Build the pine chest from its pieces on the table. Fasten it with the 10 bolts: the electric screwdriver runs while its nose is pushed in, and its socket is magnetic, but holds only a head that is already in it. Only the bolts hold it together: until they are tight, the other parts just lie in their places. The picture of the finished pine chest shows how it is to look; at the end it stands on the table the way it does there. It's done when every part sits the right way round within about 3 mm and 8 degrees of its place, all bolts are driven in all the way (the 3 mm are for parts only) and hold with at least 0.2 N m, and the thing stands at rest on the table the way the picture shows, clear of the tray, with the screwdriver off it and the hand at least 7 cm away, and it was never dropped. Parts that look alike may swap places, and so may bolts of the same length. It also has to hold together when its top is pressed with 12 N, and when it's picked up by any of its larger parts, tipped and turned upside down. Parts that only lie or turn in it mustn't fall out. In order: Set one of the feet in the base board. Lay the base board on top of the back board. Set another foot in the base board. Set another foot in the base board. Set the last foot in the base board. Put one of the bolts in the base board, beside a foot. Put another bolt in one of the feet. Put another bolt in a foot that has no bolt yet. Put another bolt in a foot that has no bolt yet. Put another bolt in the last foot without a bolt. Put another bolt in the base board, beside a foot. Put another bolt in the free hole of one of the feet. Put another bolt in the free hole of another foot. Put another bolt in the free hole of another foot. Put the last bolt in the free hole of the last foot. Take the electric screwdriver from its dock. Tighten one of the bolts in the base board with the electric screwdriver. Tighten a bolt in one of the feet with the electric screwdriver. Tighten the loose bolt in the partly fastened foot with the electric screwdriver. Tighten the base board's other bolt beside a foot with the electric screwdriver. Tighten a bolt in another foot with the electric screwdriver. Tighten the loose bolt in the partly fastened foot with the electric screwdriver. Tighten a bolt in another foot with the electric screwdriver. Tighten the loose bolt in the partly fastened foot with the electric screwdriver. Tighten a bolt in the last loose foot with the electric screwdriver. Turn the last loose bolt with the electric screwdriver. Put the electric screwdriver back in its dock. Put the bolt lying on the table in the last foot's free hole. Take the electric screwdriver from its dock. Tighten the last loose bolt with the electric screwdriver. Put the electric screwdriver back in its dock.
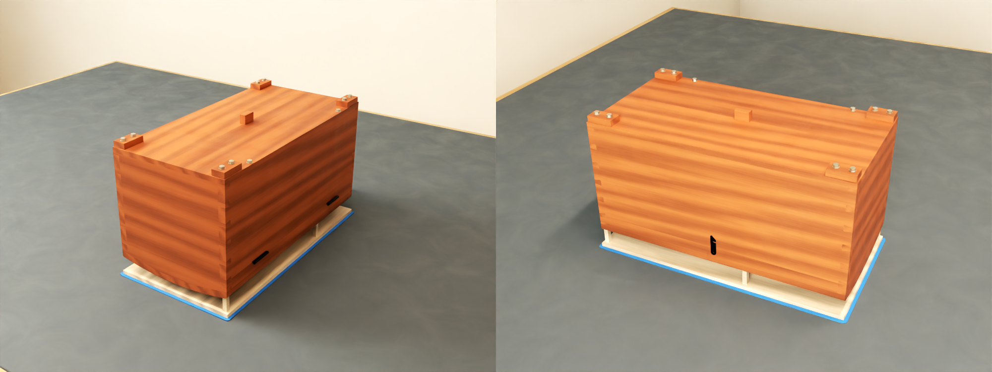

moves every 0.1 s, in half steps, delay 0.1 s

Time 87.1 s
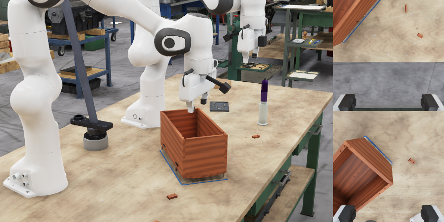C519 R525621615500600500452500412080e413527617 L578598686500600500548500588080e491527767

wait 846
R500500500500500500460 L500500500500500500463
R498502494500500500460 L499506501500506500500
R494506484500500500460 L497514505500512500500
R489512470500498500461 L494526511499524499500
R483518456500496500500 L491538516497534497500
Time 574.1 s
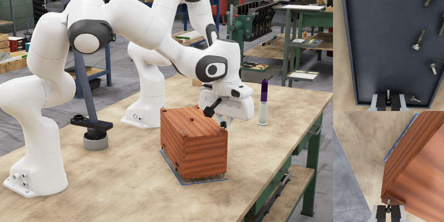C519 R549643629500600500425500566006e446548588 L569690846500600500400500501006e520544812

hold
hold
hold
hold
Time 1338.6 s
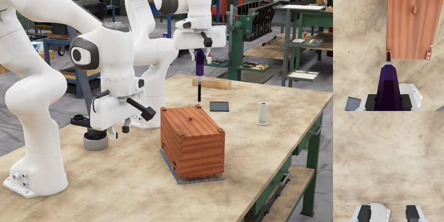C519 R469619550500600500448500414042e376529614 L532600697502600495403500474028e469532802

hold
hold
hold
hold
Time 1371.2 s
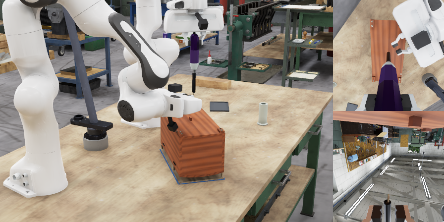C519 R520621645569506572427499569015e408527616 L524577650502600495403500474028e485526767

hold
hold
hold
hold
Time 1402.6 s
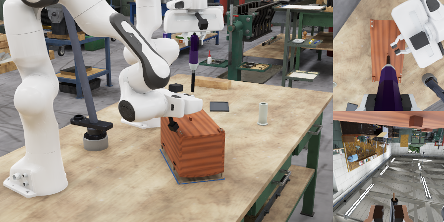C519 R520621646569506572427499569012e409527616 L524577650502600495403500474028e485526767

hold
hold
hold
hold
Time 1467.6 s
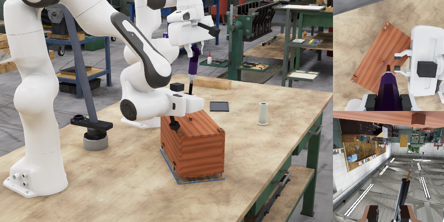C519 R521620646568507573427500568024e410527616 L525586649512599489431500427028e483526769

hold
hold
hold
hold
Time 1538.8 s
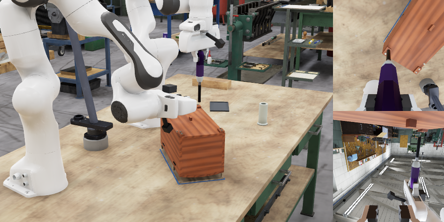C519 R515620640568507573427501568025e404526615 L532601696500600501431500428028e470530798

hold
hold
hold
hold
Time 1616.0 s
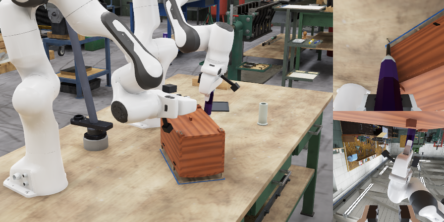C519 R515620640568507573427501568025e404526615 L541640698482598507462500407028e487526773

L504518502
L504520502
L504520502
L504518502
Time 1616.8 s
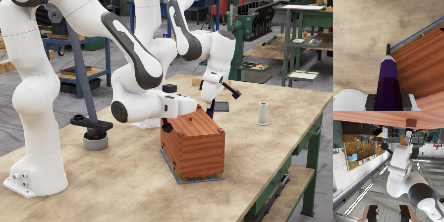C519 R515620640568507573427501568025e403526615 L543647699482598507463500407028e490526769

L500504500
hold
L503502500
L507500502
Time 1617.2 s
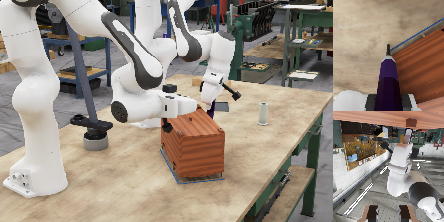C519 R515620640568507573427501568025e404526615 L543648699482598507463500407028e491526768

L514500504
L518500505
L521500505
L524500506
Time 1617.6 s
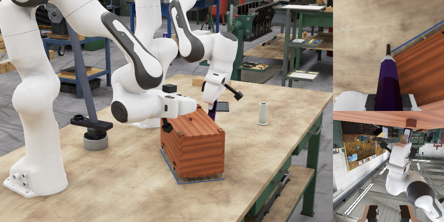C519 R515620640568507573427501568025e403526615 L545648699481598507463500407028e492527767

L527500506
L527500506500500497500
L524500506
L524500506
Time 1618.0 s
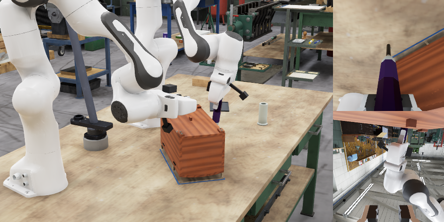C519 R515620640568507573427501568025e403526615 L551648701482598507462500407028e494527766

L527500506
L527500506
L525500507
L525500507
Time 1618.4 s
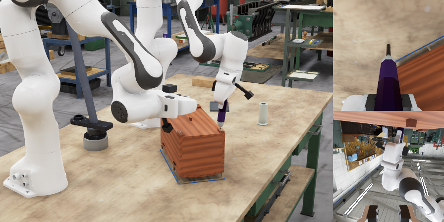C519 R515620640568507573427501568025e403526615 L556648702482598507462500407028e496527764

L527500506
L525500504
L524500506
L527500506
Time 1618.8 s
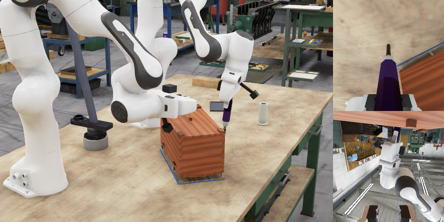C519 R515620640568507573427501568025e403526615 L561648703481598507462500407028e498528763

L527500506
L524500506
L525500504
L527500506
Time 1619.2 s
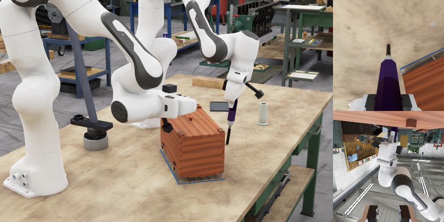C519 R515620640568507573427501568025e403526615 L566648704482598507462500407028e500529761

L527500506
L525500507
L524500506
L527500506
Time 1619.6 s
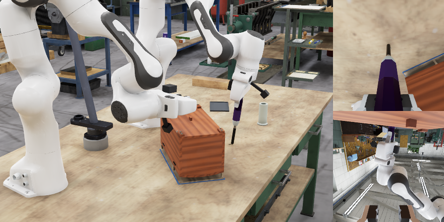C519 R515620640568507573427501568025e403526615 L572648705482598507462500407028e503530760

L525500504
L525500507
L527500506
L524500506
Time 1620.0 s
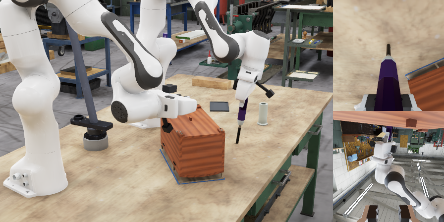C519 R515620640568507573427501568025e403526615 L577648707482598507462500407028e505531758

L521500505
L518500505
L513500502
hold
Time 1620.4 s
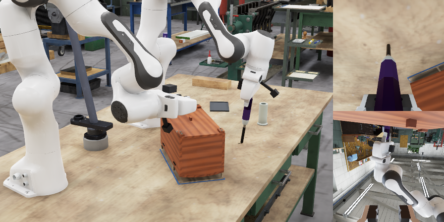C519 R515620640568507573427501568025e403526615 L581648707482598507462500407028e507531757

L503498500
L501494501
L500490500
L499484499
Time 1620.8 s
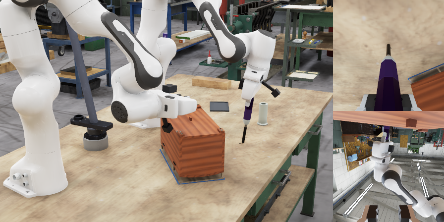C519 R515620640568507573427501568025e404526615 L582648708482598507462500407028e507531757

L497476497
L496468498
L495464497
L494468500
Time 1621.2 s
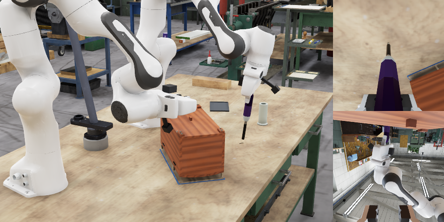C519 R515620640568507573427501568025e404526615 L581643707483598507462500407028e504530760

L497476500
L497486500
hold
L500496500
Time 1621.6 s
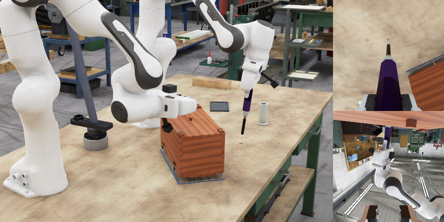C519 R515620640568507573427501568025e404526615 L580638707483598507462500407028e502529762

hold
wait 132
L500496500
L500492500
L501484501
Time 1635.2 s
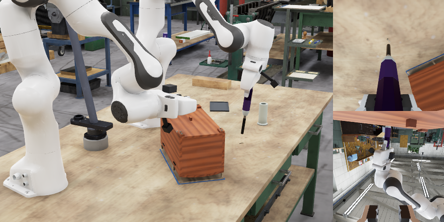C519 R515620640568507573427501568025e404526615 L580638707482598507462500407028e502529762

L504476504
L505468512
L511462525500496500500
L519458539499494499500
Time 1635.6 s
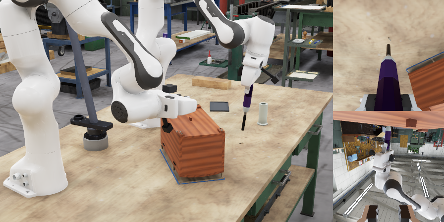C519 R515620640568507573427501568025e404526615 L581633709483598507463500407028e500528765

L526458557499490499500
L534460571499484496500
L540466587499476496500
L543472596499470496500
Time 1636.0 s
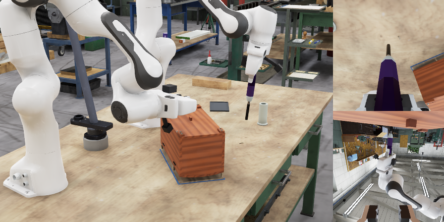C519 R515620640568507573427501568025e404526615 L587625722485599505472500404028e497527771

L545472599499464496500
L548472599500458494500
L548472602502452496500
L547474600502448496500
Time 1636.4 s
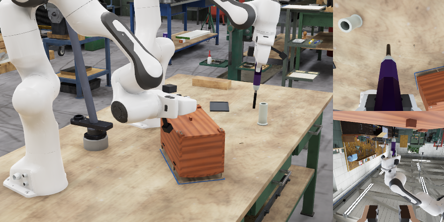C519 R515620640568507573427501568025e404526615 L597619743487599500500500400028e496527776

L543482590502448496500
L538492579502452496500
L530510564502460496500
L523524549502468496500
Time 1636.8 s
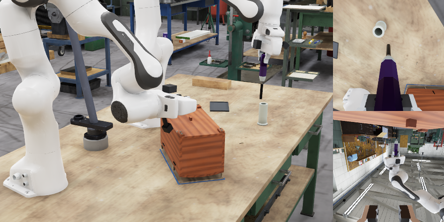C519 R515620640568507573427501568025e403526615 L606616761490599496536500407028e498527777

L514542531501478499500
L509554516501488499500
L504564504
L500566500
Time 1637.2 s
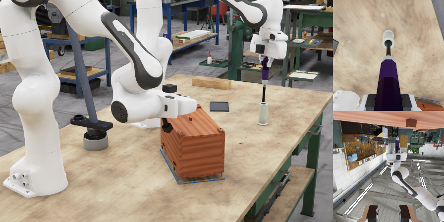C519 R515620640568507573427501568025e403526615 L609626767492600496549500413028e503528774

L499566499500500500500
L499558499
L500550500
L500538500
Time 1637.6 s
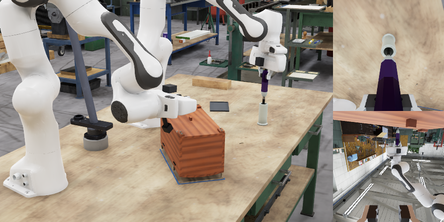C519 R515620640568507573427501568025e403526615 L609639767492600496549500413028e509530771

L500530500
L500522500
L500514500
L499510499
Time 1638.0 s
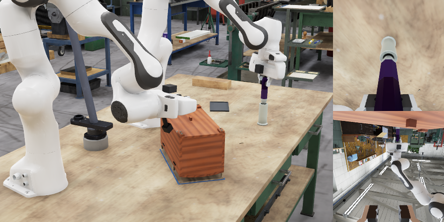C519 R515620640568507573427501568025e403526615 L609646767492600496549500413028e512531769

L500508500
L500506500
L500502500
hold
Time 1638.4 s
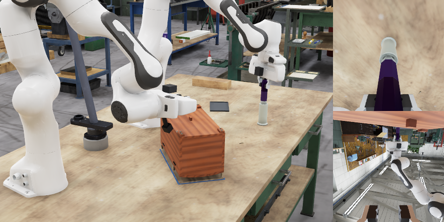C519 R515620640568507573427501568025e404526615 L609647767492600496549500413028e513532769

hold
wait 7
L500500500500500500522
hold
hold
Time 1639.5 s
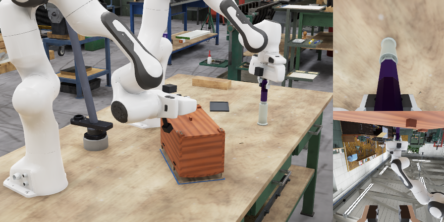C519 R515620640568507573427501568025e404526615 L609648767492600496549500413039e513532769

hold
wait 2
L500498500
L500492500
L500482500500500497500
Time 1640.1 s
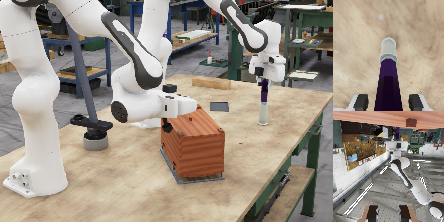C519 R515620640568507573427501568025e404526615 L609647767492600496549500413050e513531769

L500470500502500496500
L500456500503500495500
L500446500505500493500
L500444500505500493500
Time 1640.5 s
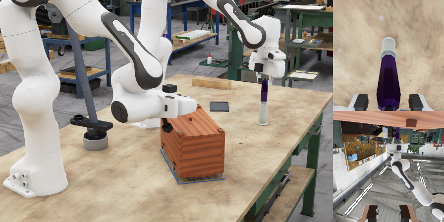C519 R515620640568507573427501568025e404526615 L609640767496600498550500413050e507529772

L500450500503500495500
L501460499502500496500
L500474500
L500486500
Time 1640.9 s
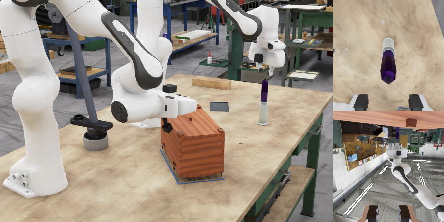C519 R515620640568507573427501568025e404526615 L609630767500600500550500413050e501528775

hold
L500498500
hold
L500500500501500499500
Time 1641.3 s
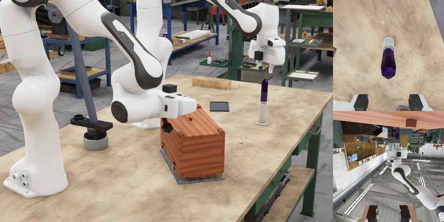C519 R515620640568507573427501568025e404526615 L609629767499600500550500413050e501528776

hold
hold
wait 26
L501500499500500500460
L506498492500500500460
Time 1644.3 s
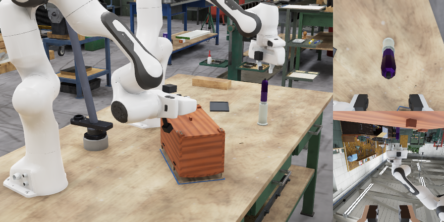C519 R515620640568507573427501568025e404526615 L609629767500600500550500413050e501528776

L512500484500500500460
L516504470500498500500
L517512458500496500474
L516520443500492500500
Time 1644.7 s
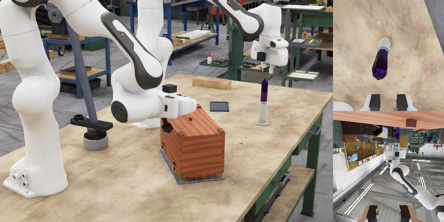C519 R515620640568507573427501568025e403526615 L612630761500600500551500414010e504528773

L515532433500486500500
L506546422500478500500
L496556418500470500500
L482564417500462500500
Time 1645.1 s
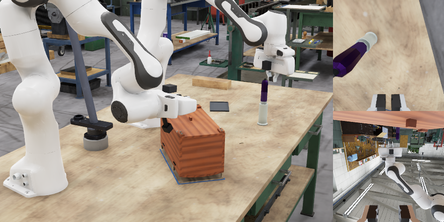C519 R515620640568507573427501568025e403526615 L613639746499600500564501423007e511531766

L472570420499452499500
L462572427499440499500
L454572434500432500500
L454568439500426500500
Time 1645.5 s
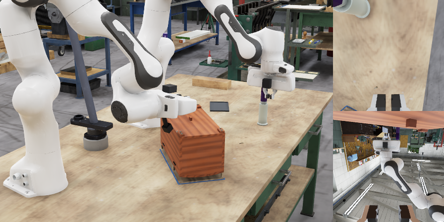C519 R515620640568507573427501568025e403526615 L606654730499600500590501457007e515534758

L454566445500420500500e508514455
L454560455500416500500
L456552459500414500500
L457546463500412500500
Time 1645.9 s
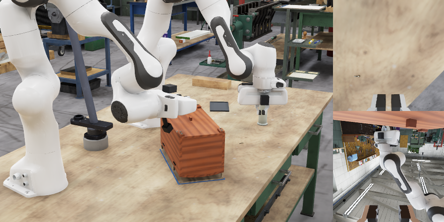C519 R515620640568507573427501568025e403526615 L596666720499600500598501518007e516537749

L458542468500412500500
L460538474501412499500
L462534475500414500500
L462530478500414500500e485512462
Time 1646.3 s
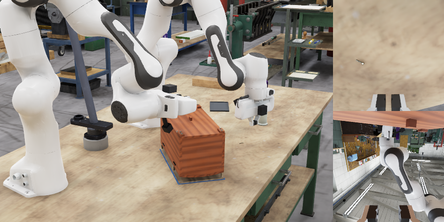C519 R515620640568507573427501568025e404526615 L587675713500600500567500574007e515539742

L464526481500414500500
L467524481500418500500
L471524486500426500500
L474522489500438500500
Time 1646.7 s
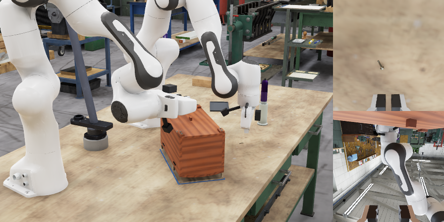C519 R515620640568507573427501568025e404526615 L581680710500600500511500599007e512542735

L479520489500450500500
L486516494500466500500
L490512495500478500500
L496508498
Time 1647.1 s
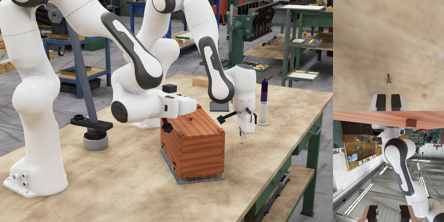C519 R515620640568507573427501568025e404526615 L577683708500600500482500598007e510544732

L499506499500498500500
hold
hold
hold
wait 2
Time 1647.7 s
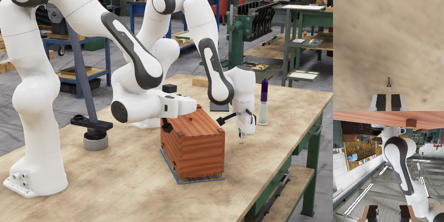C519 R515620640568507573427501568025e404526615 L577684708500600500481500598007e511544731

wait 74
L499504499
L496508498
L492514500501498501500
L487518501
L486522499500498500500
